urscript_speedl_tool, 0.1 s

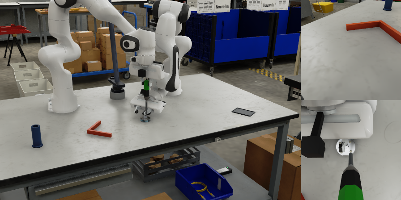R -15 529 1731, 0 100 0, 82 0 -57, 27. L -47 710 1774, -52 33 -79, -83 2 55, 40. Camera 749, 0 34 94, 100 -1 0

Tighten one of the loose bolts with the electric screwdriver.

speedl(in_tool([0.000, 0.000, 0.000, 0.00, 0.00, 0.00]), a=5) # right
rq_move(254) # right
speedl(in_tool([0.000, 0.000, 0.000, 0.00, 0.00, 0.00]), a=5) # left
rq_move(128) # left
